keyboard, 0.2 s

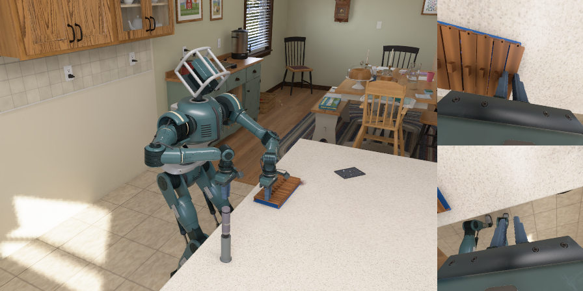R 29 853 1446, 0 100 0, -53 0 -85, 17. L 238 940 1576, 0 100 0, -52 0 -85, 11. Base. Camera 985, 0 39 92, 100 0 0

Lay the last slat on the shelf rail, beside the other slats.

L> z7
